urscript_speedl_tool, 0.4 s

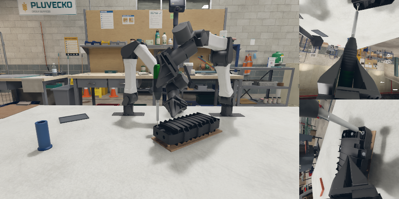R 98 219 662, 11 61 -78, -65 63 41, 3. L 33 83 627, -82 57 -12, 12 -3 -99, 35. Camera 312, 0 22 98, 100 0 0

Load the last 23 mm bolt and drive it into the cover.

speedl(in_tool([0.000, 0.000, 0.000, 0.00, 0.00, 0.00]), a=5) # right
rq_move(244) # right
speedl(in_tool([0.001, 0.000, 0.001, 0.00, 0.00, 0.00]), a=5) # left
rq_move(170) # left
